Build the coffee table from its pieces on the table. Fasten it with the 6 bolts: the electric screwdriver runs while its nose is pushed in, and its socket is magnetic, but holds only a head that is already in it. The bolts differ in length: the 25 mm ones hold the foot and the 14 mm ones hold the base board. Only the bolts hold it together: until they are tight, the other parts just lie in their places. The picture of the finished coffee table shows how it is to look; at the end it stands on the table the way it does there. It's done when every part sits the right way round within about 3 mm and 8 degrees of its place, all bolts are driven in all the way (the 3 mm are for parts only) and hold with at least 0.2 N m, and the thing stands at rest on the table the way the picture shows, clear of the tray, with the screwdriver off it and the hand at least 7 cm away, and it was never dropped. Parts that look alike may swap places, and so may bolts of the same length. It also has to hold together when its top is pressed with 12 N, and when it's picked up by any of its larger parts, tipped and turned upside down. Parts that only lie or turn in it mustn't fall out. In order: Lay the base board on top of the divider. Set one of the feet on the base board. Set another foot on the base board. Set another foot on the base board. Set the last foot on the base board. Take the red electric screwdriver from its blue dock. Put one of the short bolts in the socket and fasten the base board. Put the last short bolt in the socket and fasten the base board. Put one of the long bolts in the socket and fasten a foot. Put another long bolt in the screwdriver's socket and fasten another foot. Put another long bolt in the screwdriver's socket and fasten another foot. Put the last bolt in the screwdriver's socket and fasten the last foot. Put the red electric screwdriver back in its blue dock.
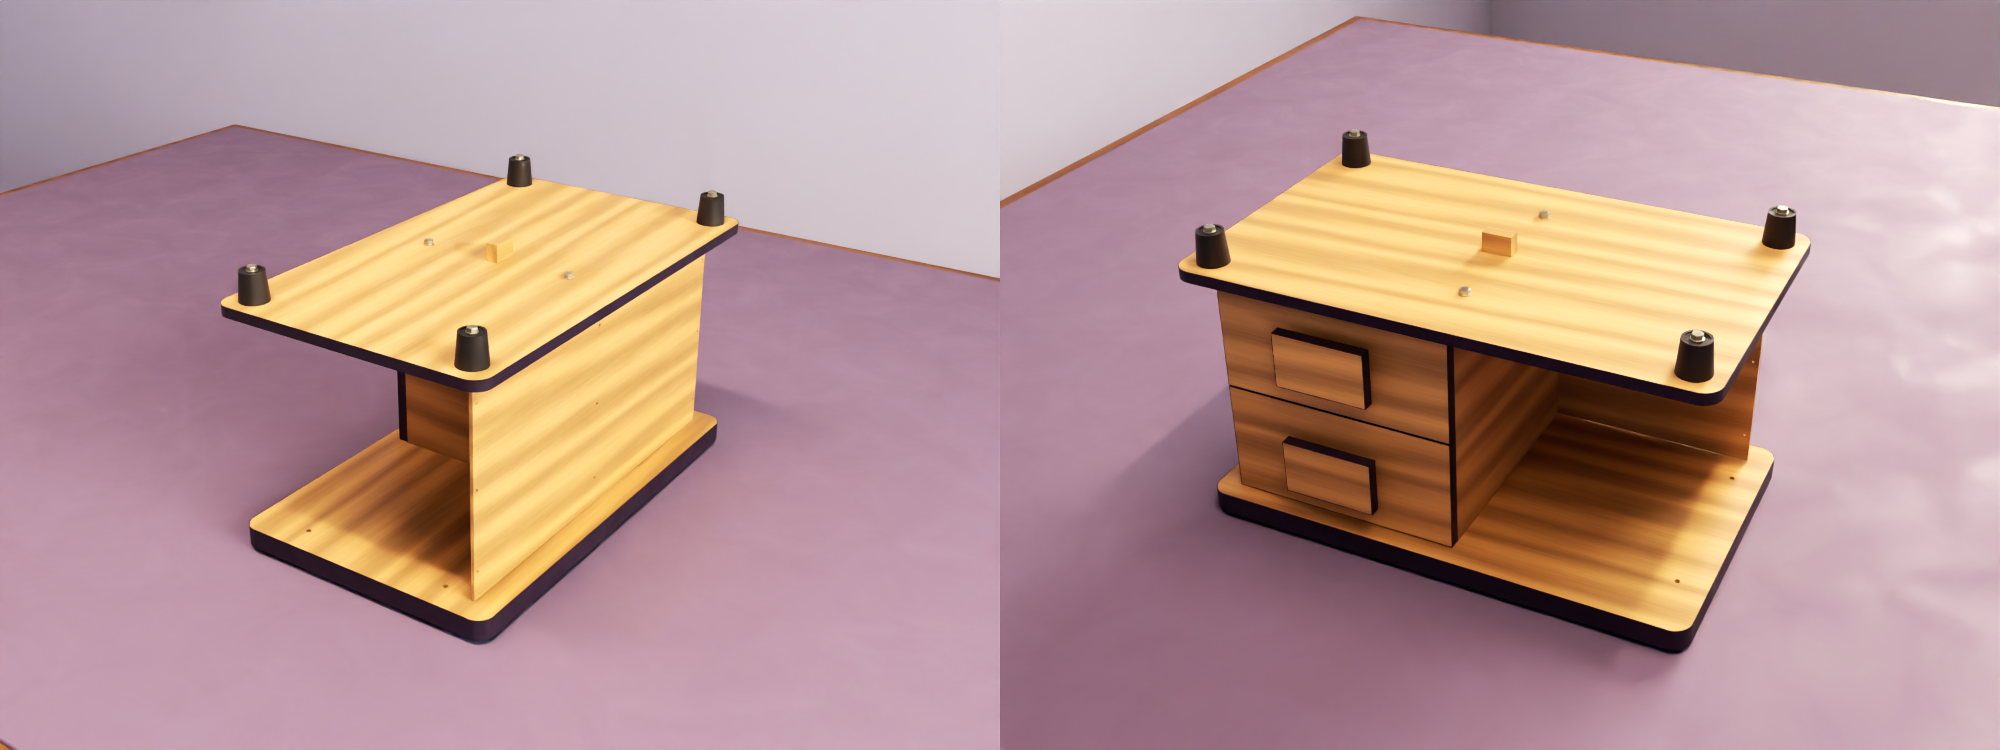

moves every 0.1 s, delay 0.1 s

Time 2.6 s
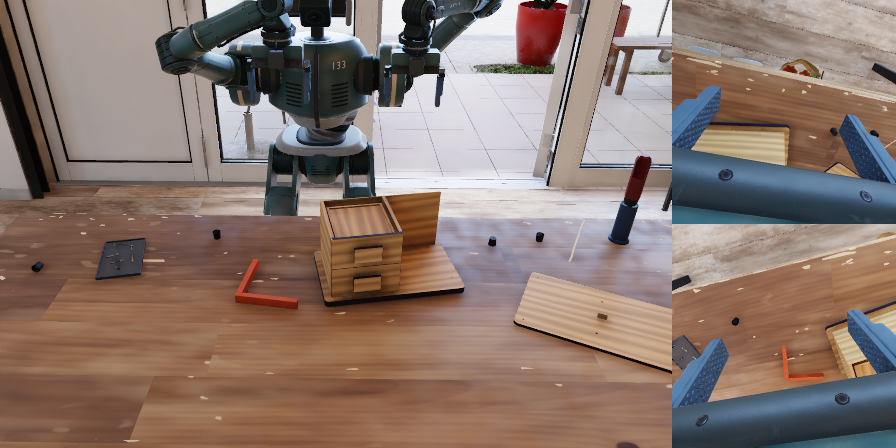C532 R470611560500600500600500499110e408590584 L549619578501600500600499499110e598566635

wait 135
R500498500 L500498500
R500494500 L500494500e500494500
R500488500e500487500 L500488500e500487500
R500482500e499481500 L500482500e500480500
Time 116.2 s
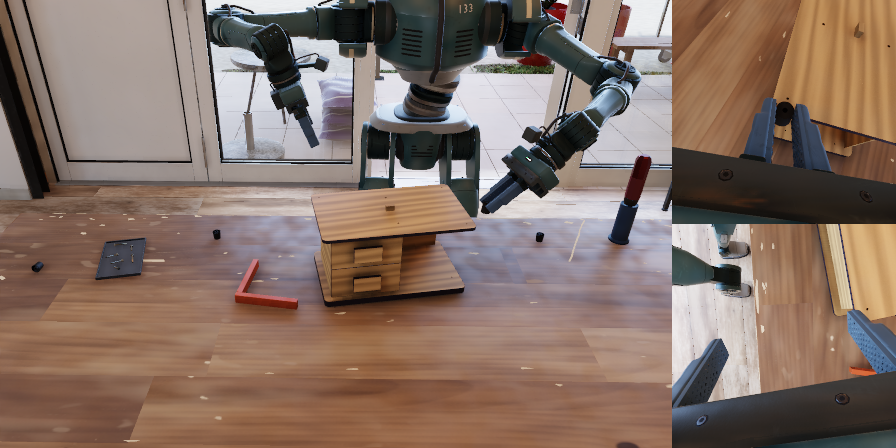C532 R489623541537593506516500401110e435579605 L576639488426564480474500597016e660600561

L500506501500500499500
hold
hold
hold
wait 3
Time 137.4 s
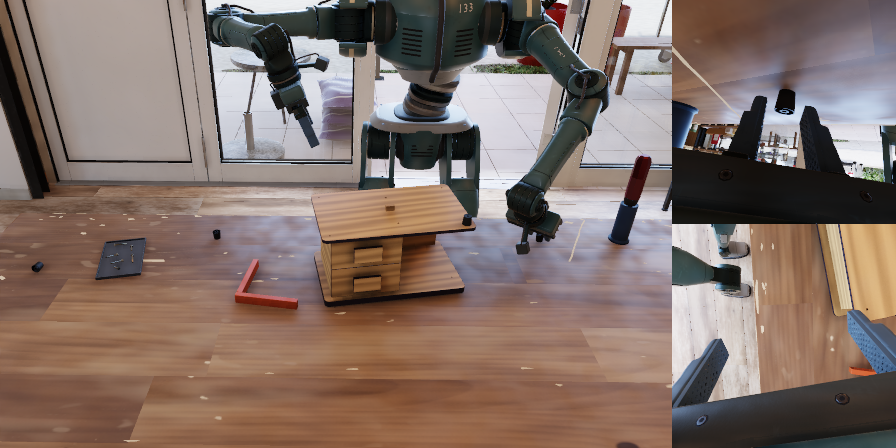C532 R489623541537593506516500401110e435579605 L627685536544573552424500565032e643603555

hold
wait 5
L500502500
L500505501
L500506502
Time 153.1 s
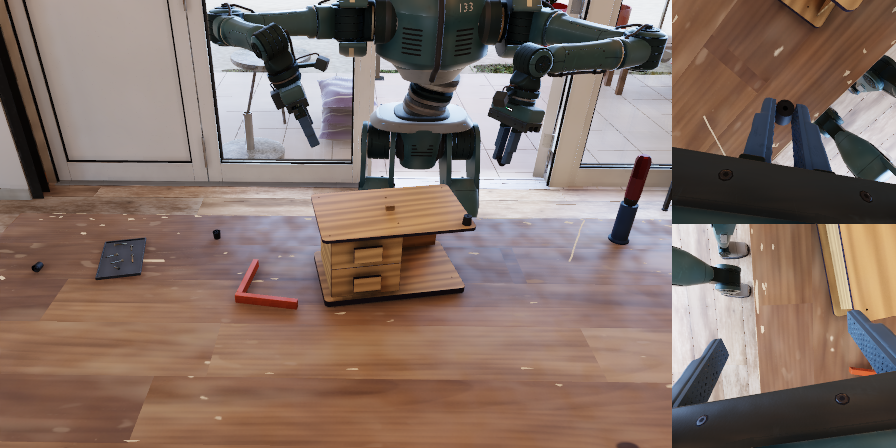C532 R489623541537593506516500401110e435578605 L592634531479597488452500588017e672581566

L465498495488511528500
L466499494489511528500
L468499494490510528500
L472505496492508524500
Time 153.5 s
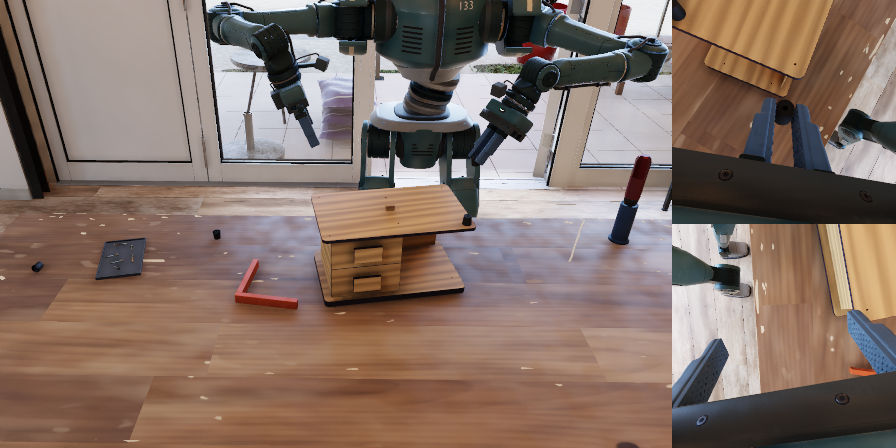C532 R489623541537593506516500401110e435578605 L577633529441578479467500594017e678589572

L479512497495506518500
L488518498497504510500
L496519500
L500516501
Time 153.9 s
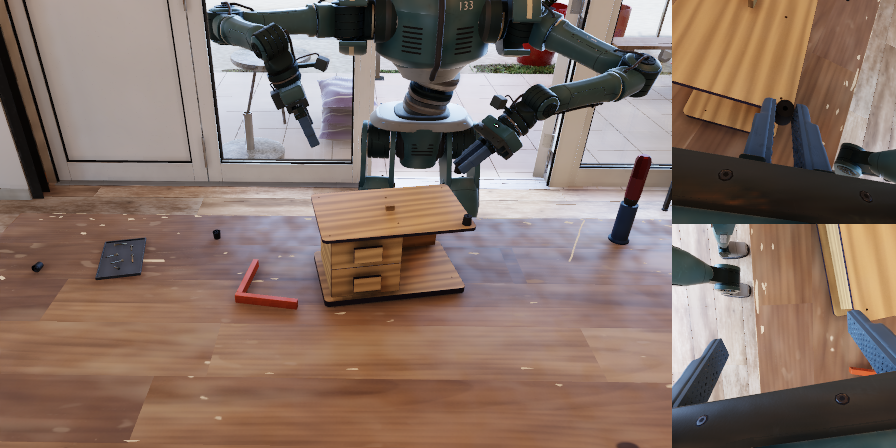C532 R489623541537593506516500401110e435578605 L570638528424562480475500597017e678599575

L500510501
L500505500
hold
hold
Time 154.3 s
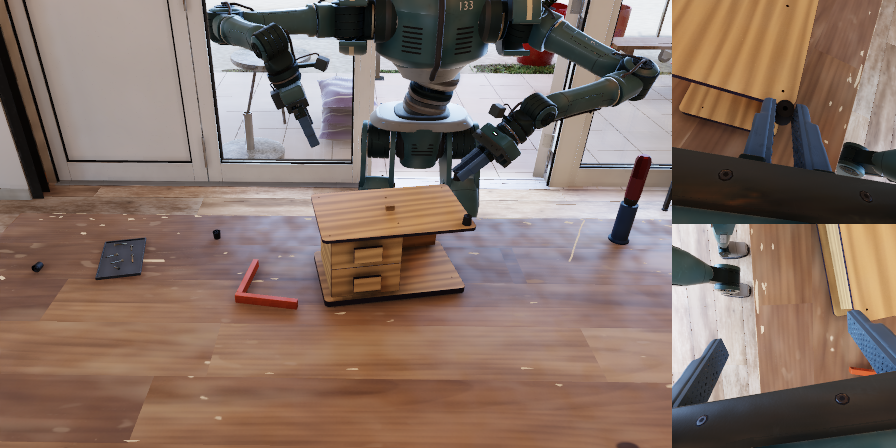C532 R489623541537593506516500401110e435578605 L570642528424562480475501597017e677601575

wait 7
L498500499
L494500498
L489501497
L485503495
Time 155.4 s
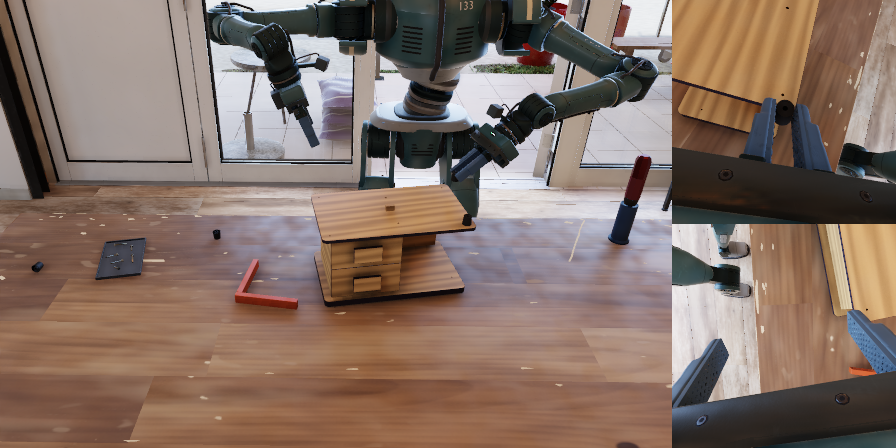C532 R489623541537593506516500401110e435578605 L568642528424562480475500597017e677601574

L484504494
L488504495
L492504498
L496503499
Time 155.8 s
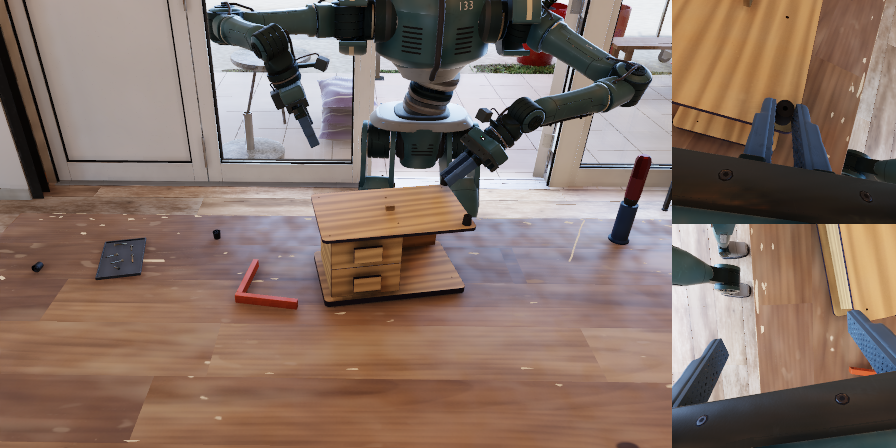C532 R489623541537593506516500401110e435578605 L562643526424562480475500597017e672603571

hold
hold
L500500500
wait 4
L500502501
L500503501
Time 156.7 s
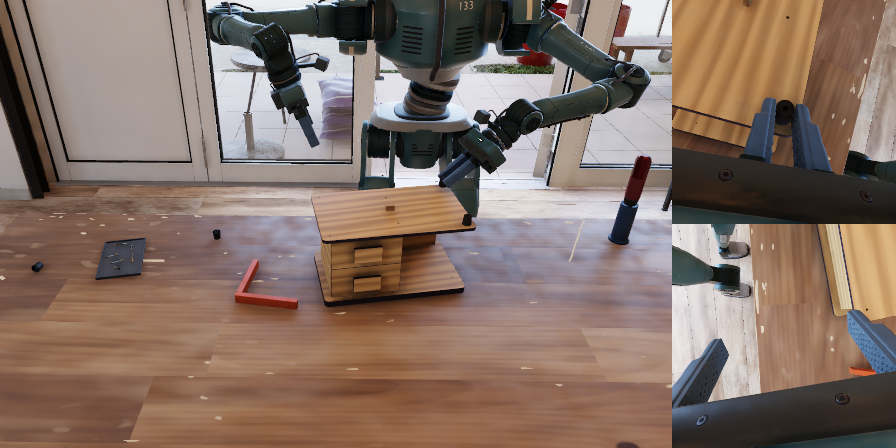C532 R489623541537593506516500401110e435578605 L562644525424562480475500597017e671604570

L500504501
L500503500
L500503500
L501504500
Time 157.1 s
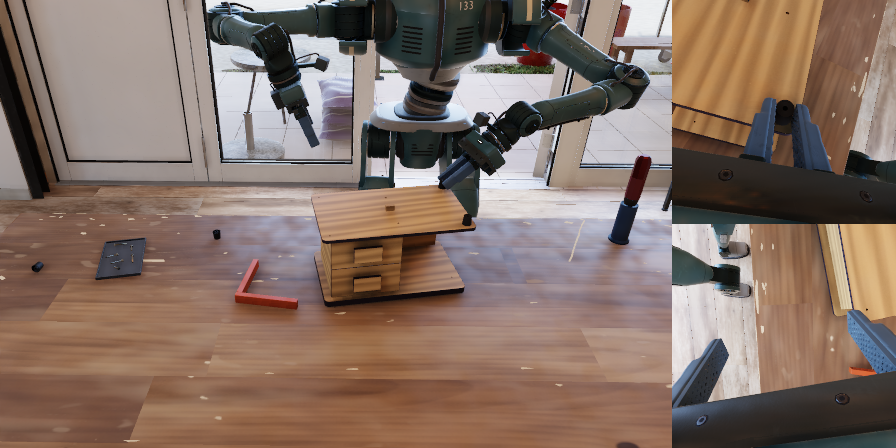C532 R489623541537593506516500401110e435578605 L562645526424562480475500597017e671604570

L501504500
L500500500
hold
hold
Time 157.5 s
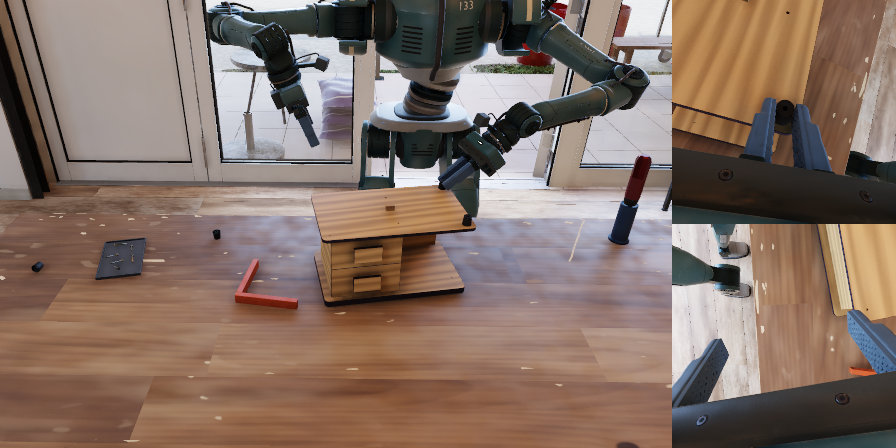C532 R489623541537593506516500401110e435578605 L562646526424562480475500597017e671605570

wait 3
L500500500500500500514
L500500500500500500510
hold
hold
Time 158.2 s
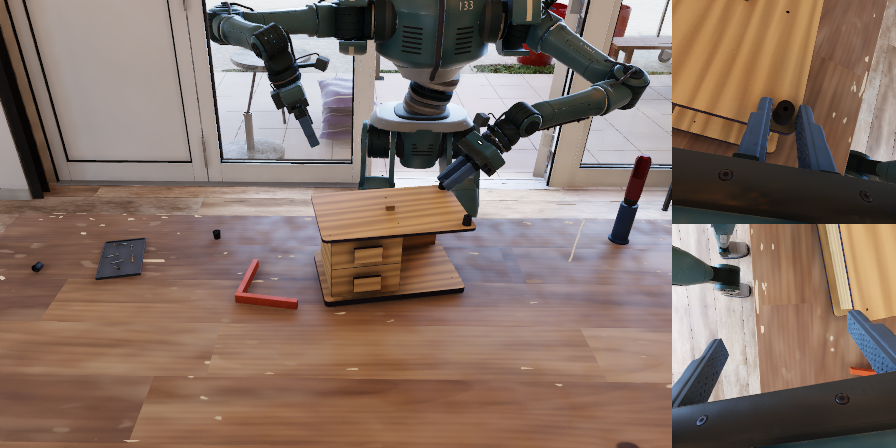C532 R489623541537593506516500401110e435578605 L562646526424562480475500597026e671604570

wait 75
R495501500500502501500 L500497500
R489502500500504503500 L500493500
R477506499499508507500 L500482500
R466510498499512511460 L501471500
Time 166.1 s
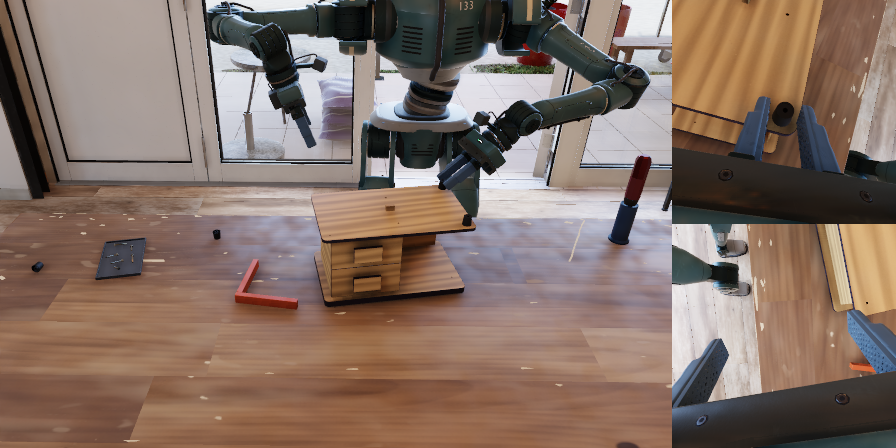C532 R486624541534594504512500401110e434578607 L562643526424562480475500597027e671603570

R458514498500514512460 L506466500500501499500
R454517498501514513460 L514467502501502498500
R455521498501514513460 L527475504502505495500
R458524497501514512460 L540483506502507492500
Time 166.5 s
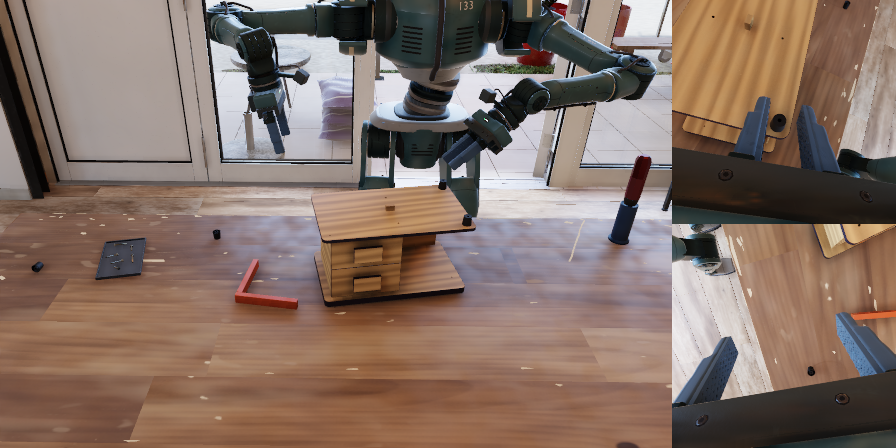C532 R468630540517599499492500400082e433579612 L566630526425564482476500597027e675596571

R461527497502514512460 L547489507502508491500
R462528498502513512463 L548491508501509491500
R463531498503512511500 L549491508501509490500
R463534499503512510500 L550491508501509490500
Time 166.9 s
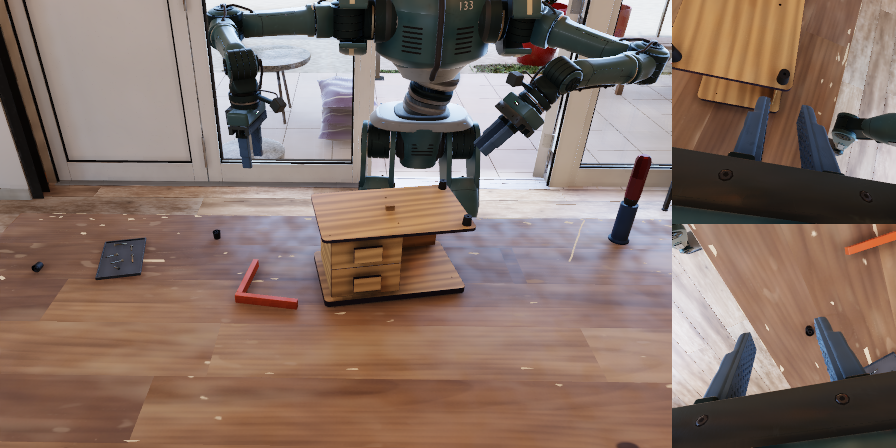C532 R453640539502600499475500403051e433580612 L583625529431572490486501599027e682591577

R465537499503511509500 L551491508501509490500
R467539499503511509500 L550491507501508490500e514485518
R472536499503510508500e504505484 L550492508500508490500
R477529499503508507500 L550494509500509490500
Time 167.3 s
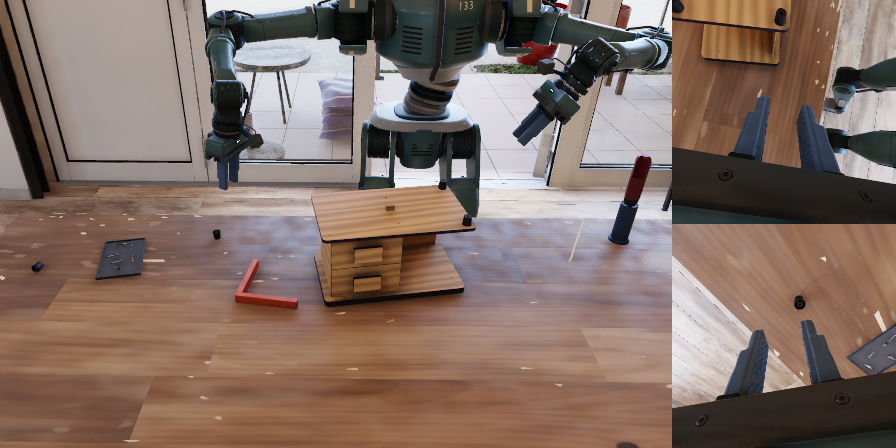C532 R438655539489599505458500409032e434583608 L604621533442581499498501600027e689586586

R484519498502505505500 L552499510500509490500
R491513500501503503500 L554505509500508490500
R496507500 L549507507499507490500
R498502500500501501500 L540507505499507492500
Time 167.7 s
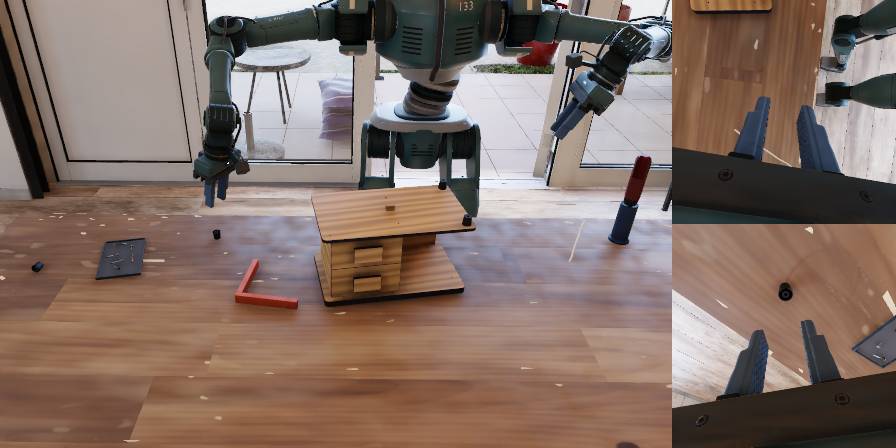C532 R431665538482598510451500413032e436585603 L626620537454589505511501599027e694583595

L528506503499505494500
L518505502500503496500
L509503501
R500500500
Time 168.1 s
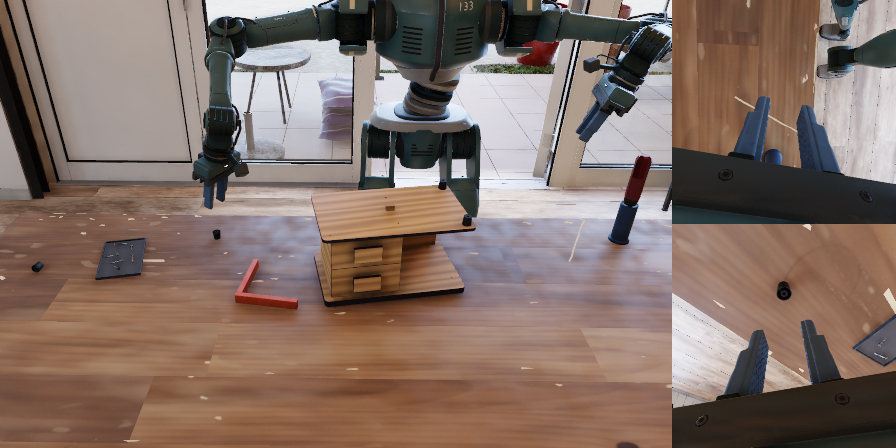C532 R430665538481598510450499413032e436585602 L638623539462592506518501598027e696582600

hold
hold
hold
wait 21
R500504500502500503500
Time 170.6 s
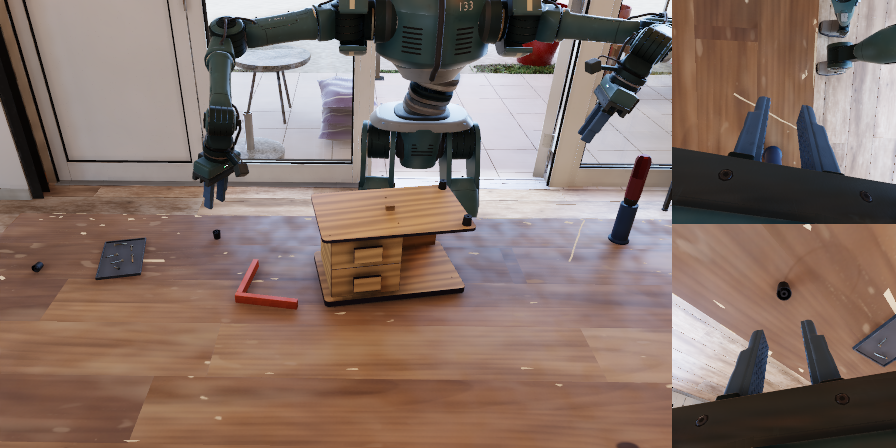C532 R430665538481598510450499413032e436585602 L639623539463593507518500598027e696582600

R499509500505500507500
R499518499509500514500 L500500500
R499525498513500521500
R499529498514500523500
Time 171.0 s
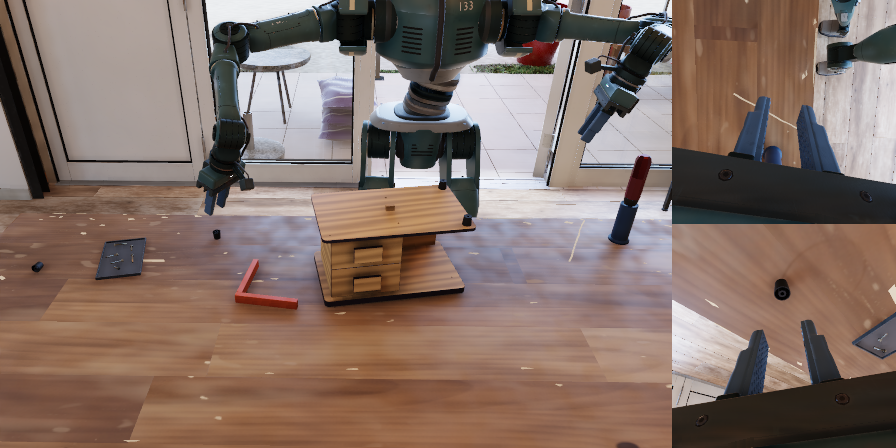C532 R430671538467593519450500413032e438587597 L639623539463593507519500598027e696582600

R498529499513500522500
R498526500509500516500
R499521499505500510500
R500514500503500505500
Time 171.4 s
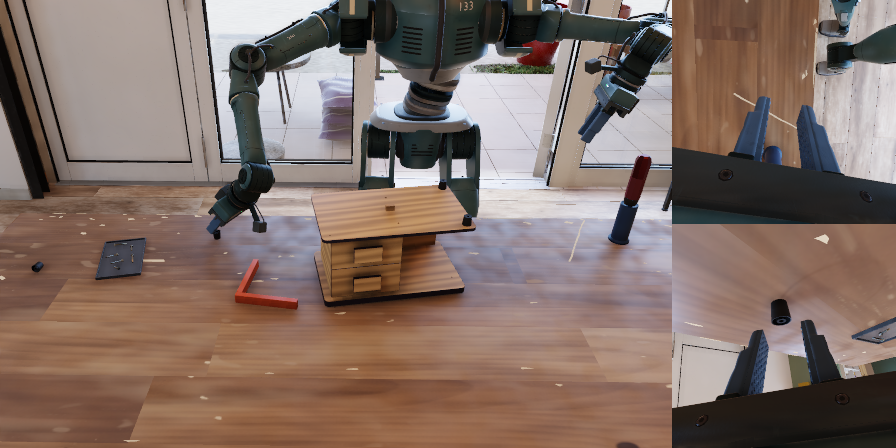C532 R429682537444576533450500414032e450596581 L639623539463593507518500598027e696582600

R501509501502499503500
hold
R500502500
hold
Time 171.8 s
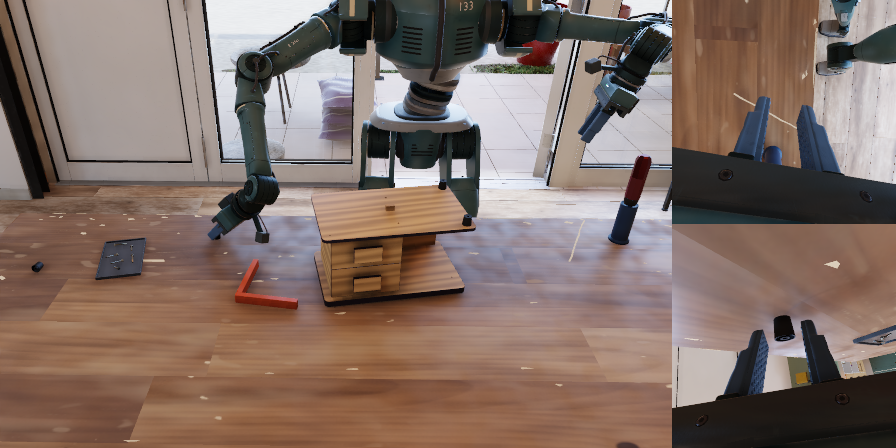C532 R430686538441573534450500413032e454600578 L639623539463593507519500598027e696582600

hold
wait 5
R501502500
R502504500
R502504500
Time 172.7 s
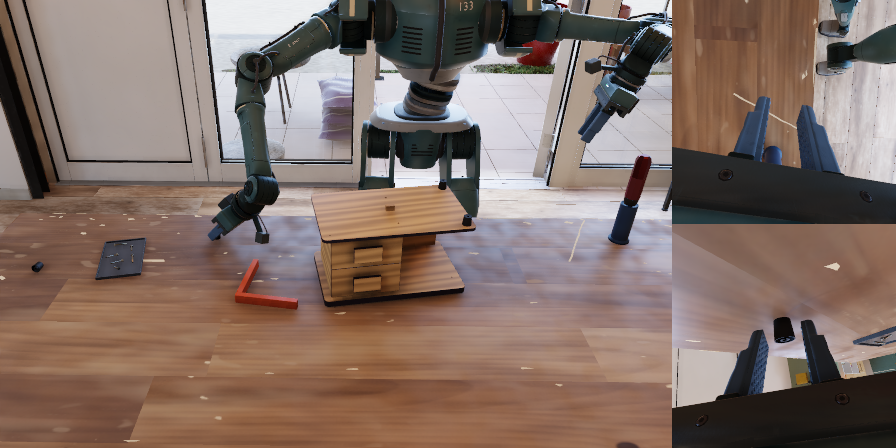C532 R430686538441573534450500413032e454600578 L639623539463593507518500598027e696582600

R501504500
R501504500
R501504500
R500500500
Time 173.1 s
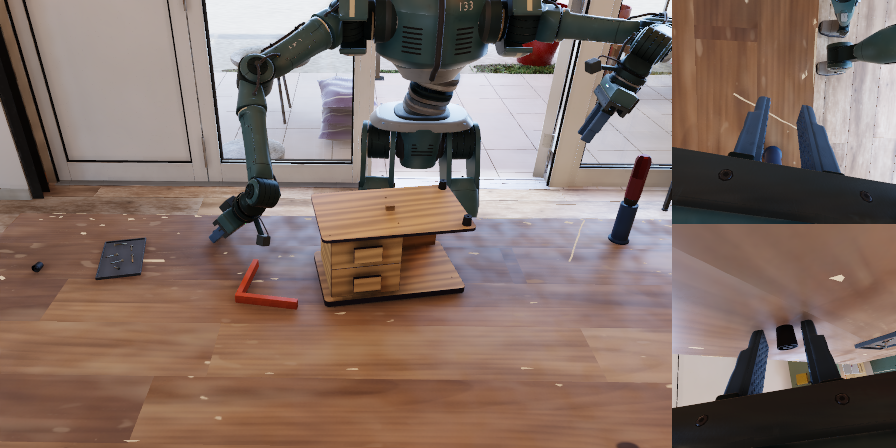C532 R430688538441573534450500413032e455601577 L639623539463593507519500598027e696582600

hold
hold
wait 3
R500500500500500500468
hold
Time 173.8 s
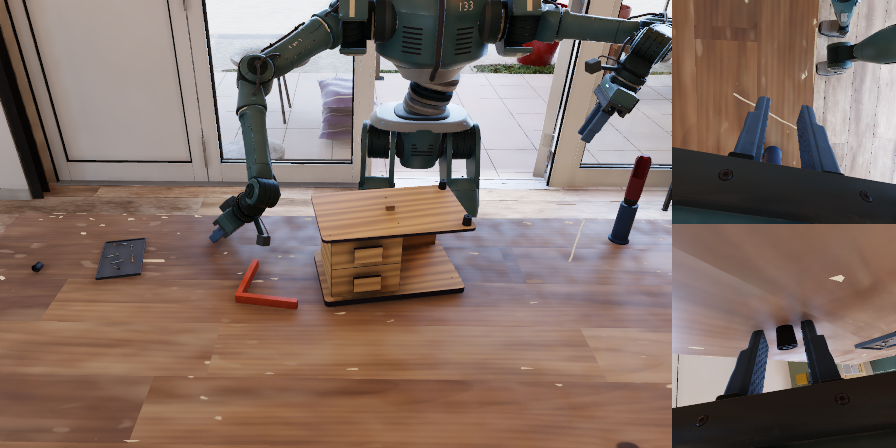C532 R430688537441573534450500413032e454601577 L639623539463593507518500598027e696582600

hold
hold
hold
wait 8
R501499500498500497500
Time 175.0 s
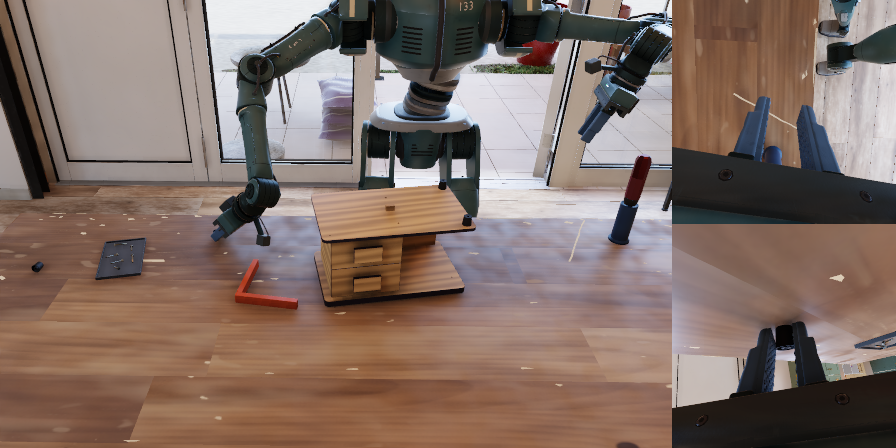C532 R430688537441573534450500413017e455601577 L639623539463593507519500598027e696582600

R501497500495500493500
R500495501491501485500
R500493501487501478500
R500494500485500474500
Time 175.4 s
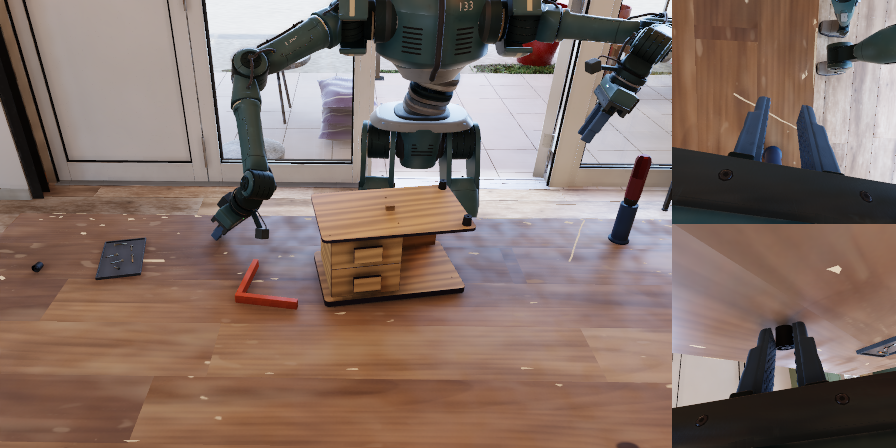C532 R431687538449581529450500413017e449598582 L639623539463593507518500598027e696582600

R500497499484500472500
R500499499483500471500
R500498499483500471500
R501498500483500472500
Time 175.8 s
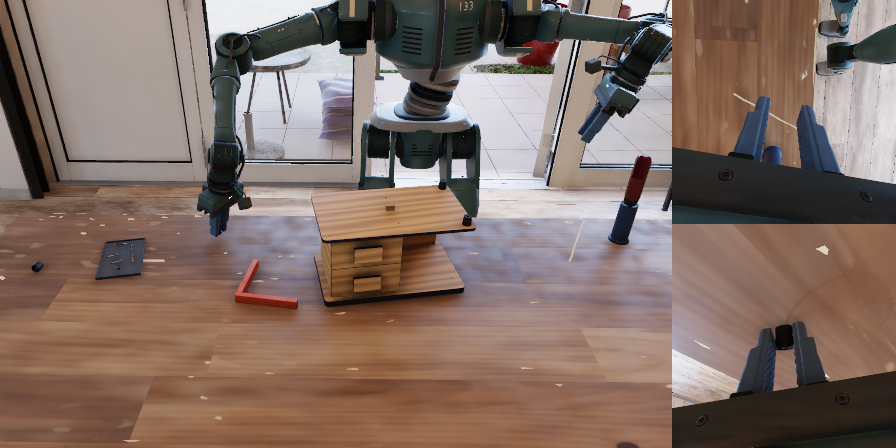C532 R431685538486599508450500413017e439593597 L639623539463593507519500598027e696582600

R501499500483500472500
R500500500483500472500
R498501500484500472500
R499503499485500475500
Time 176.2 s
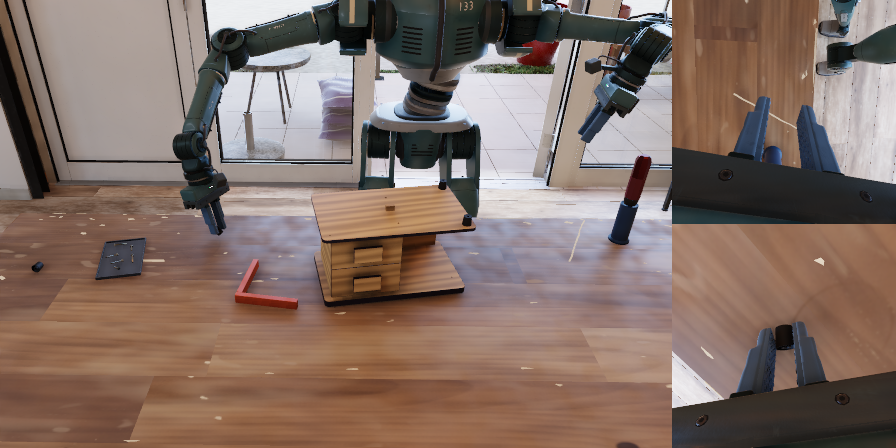C532 R431685538527595485450500413017e435593607 L639623539463593507518500598027e696582600

R500504499487500478500
R500503499490500484500
R500502500493500490500
R501501500
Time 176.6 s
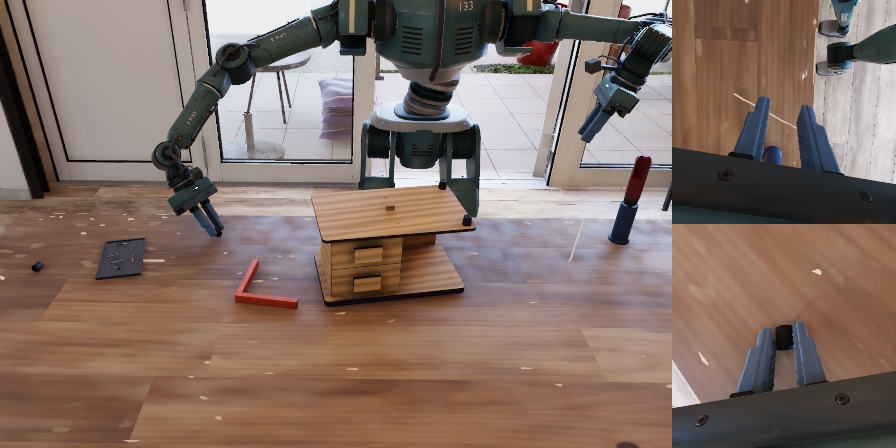C532 R430686538555577469450500413017e438603605 L639623539463593507518500598027e696582600

hold
hold
hold
hold
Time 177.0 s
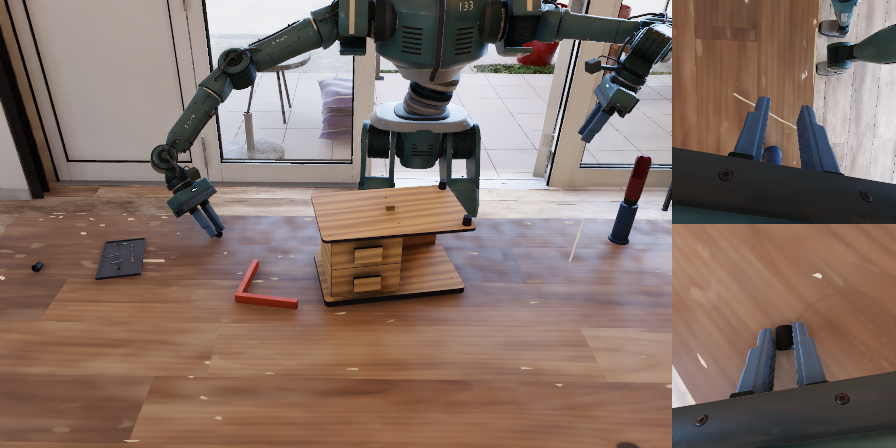C532 R431686538558575467450500413017e439604604 L639623539463593507518500598027e696582600

hold
R500501500
R500502500
R500504500
R500505500
R500505500
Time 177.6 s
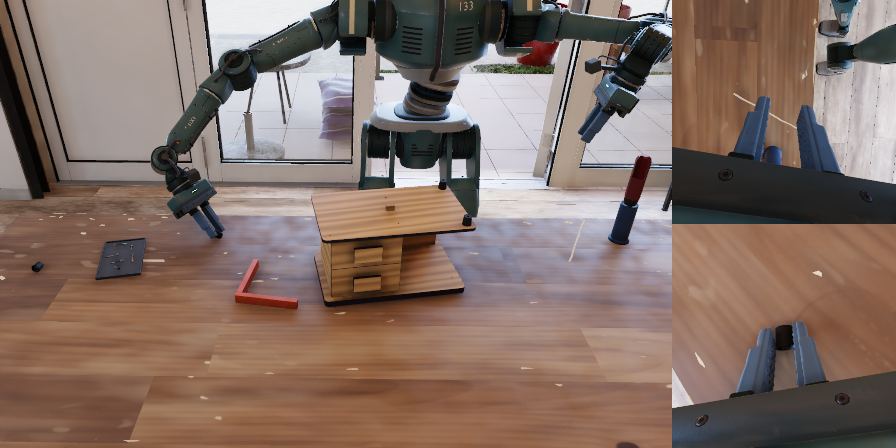C532 R431687538558574467450500413017e440605604 L639623539463593507519500598027e696582600

R500500500
hold
hold
hold
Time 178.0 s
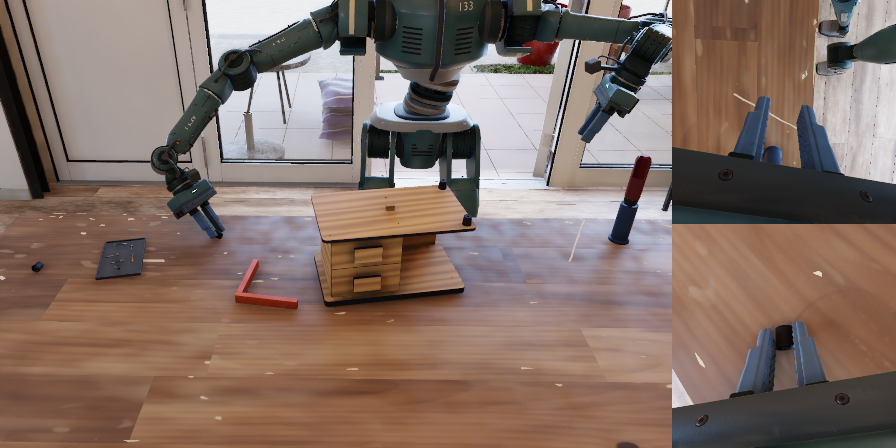C532 R431687538558575467450500413017e440605604 L639623539463593507519500598027e696582600

hold
hold
R500500500500500500515
R500500500500500500510
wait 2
